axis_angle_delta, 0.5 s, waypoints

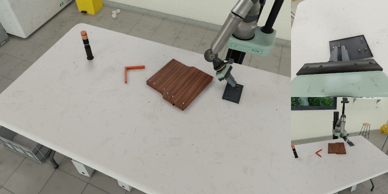R 562 43 796, 9 76 -65, 99 -12 0, 12. Base. Camera 1635 2 1849, -56 -29 -77, -42 91 -3

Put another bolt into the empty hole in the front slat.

position: 0.1 2.3 -1.8; rotation: 0.04 0.01 -1.00 1.3
base: 0.0 -0.1 0.0
